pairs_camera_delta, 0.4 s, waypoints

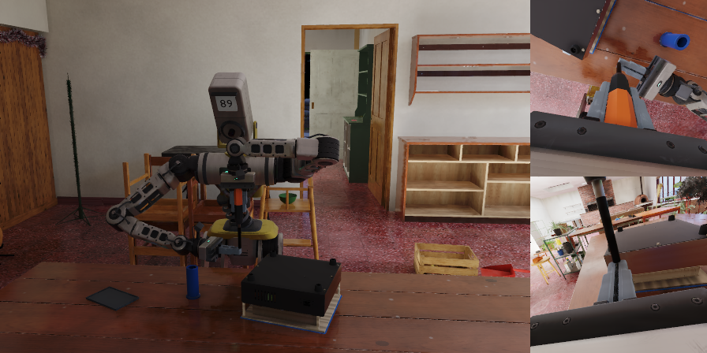R -95 256 1542, 97 5 -25, -26 20 -95, 3. L -89 107 1511, 2 98 21, -100 0 7, 27. Base. Camera 702, -1 -98 -21

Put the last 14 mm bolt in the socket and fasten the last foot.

R: position x=+0 y=-1 z=+0 grip=+19 | L: position x=+0 y=-1 z=-1 rotation rx=-0.1 ry=+0.0 rz=+0.0 grip=-19 | base forward=+0 left=+0 turn_left=+0.0
